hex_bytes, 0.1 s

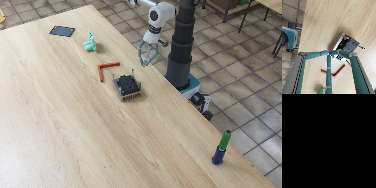R 30 1011 1194, -22 97 -8, -90 -23 -36, 6, tips 0 -11 199, 8 4 198, -8 4 198. Base. Camera 1141, 1 72 69, 100 -1 0

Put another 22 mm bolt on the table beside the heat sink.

7F48047FF800800800FFF8008008008008008008008008008007F3800
